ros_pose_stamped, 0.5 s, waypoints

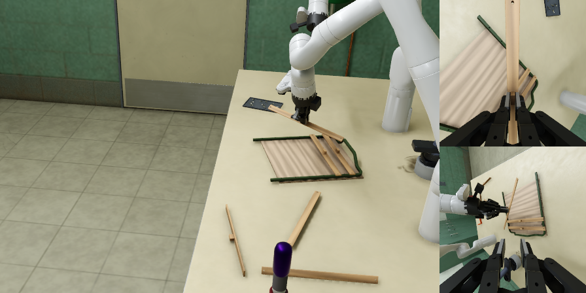R 399 -253 299, 0 71 -70, 1 -70 -71, 26. L 426 -38 151, -13 -47 -87, -48 -74 47, 7. Camera 543 1535 884, 9 -87 -48, -99 -12 3
right_pose: {position: {x: 0.3992, y: -0.2533, z: 0.2989}, orientation: {x: -0.923, y: -0.003, z: -0.004, w: 0.385}}
right_gripper: {position: 0.0260}
left_pose: {position: {x: 0.4264, y: -0.0380, z: 0.1509}, orientation: {x: 0.933, y: -0.257, z: 0.000, w: 0.251}}
left_gripper: {position: 0.0068}

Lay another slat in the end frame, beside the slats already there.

right_pose: {position: {x: 0.4002, y: -0.2557, z: 0.2996}, orientation: {x: -0.923, y: -0.003, z: -0.002, w: 0.386}}
left_pose: {position: {x: 0.4024, y: -0.0329, z: 0.1135}, orientation: {x: 0.863, y: -0.498, z: 0.001, w: 0.090}}
left_gripper: {position: 0.0000}
